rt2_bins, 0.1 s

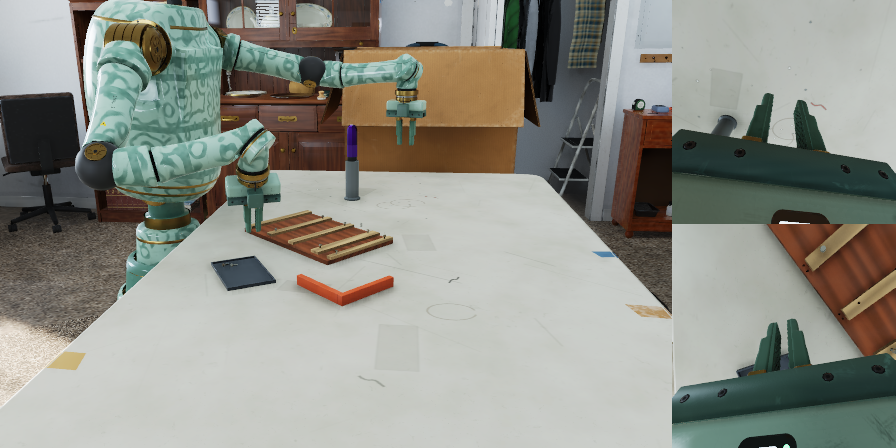R 331 -299 61, -13 31 -94, 92 39 0, 10. L 650 298 152, 0 0 -100, 97 -26 0, 26. Base. Camera 682 -1514 458, -13 94 -30, 99 13 -1

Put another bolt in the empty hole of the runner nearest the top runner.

0 124 118 128 138 130 109 232 128 128 128 128 128 128 195 128 128 128
